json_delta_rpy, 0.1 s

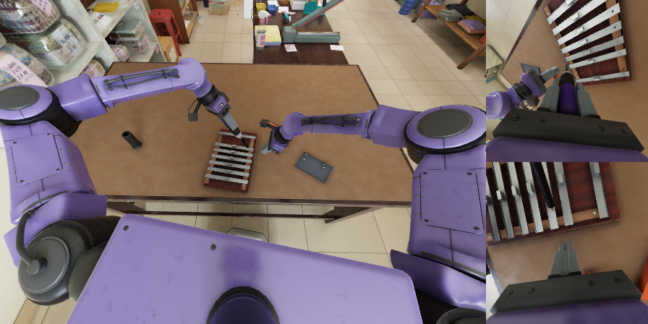R 525 -8 52, 0 42 -91, 100 -2 -1, 1. L 521 137 198, -1 -48 -88, 58 71 -40, 31. Base. Camera 115 12 677, 47 9 -88, 19 -98 0

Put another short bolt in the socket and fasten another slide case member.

{"right": {"position": {"x": -6.5, "y": 19.2, "z": 4.4}, "rotation": {"roll": 2.5, "pitch": 0.5, "yaw": 2.4}, "grip": 0.06}, "left": {"position": {"x": -6.1, "y": 11.2, "z": 3.0}, "rotation": {"roll": 4.5, "pitch": 0.0, "yaw": 0.1}, "grip": 0.22}}
